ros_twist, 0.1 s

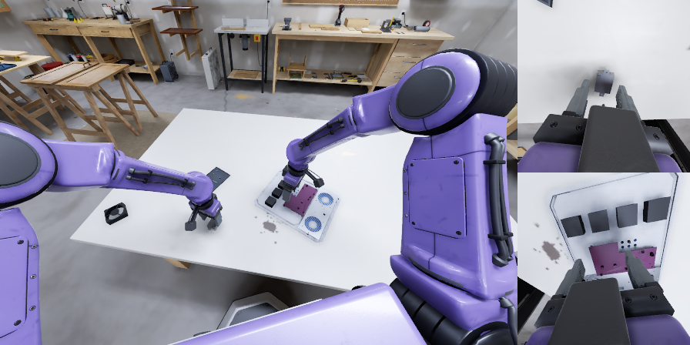R 484 -233 84, -1 1 -100, 68 -74 -2, 76. L 453 89 48, 0 0 -100, -59 -81 0, 51. Base. Camera 126 -18 654, 64 -15 -75, -22 -97 0

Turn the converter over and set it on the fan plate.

right_twist: {linear: {x: 0.000, y: 0.000, z: 0.000}, angular: {x: 0.00, y: 0.00, z: 0.00}}
right_gripper: {position: 0.076}
left_twist: {linear: {x: -0.001, y: -0.011, z: -0.076}, angular: {x: 0.02, y: 0.09, z: 0.00}}
left_gripper: {position: 0.051}
cmd_vel: {linear: {x: 0.000, y: 0.000}, angular: {z: 0.00}}
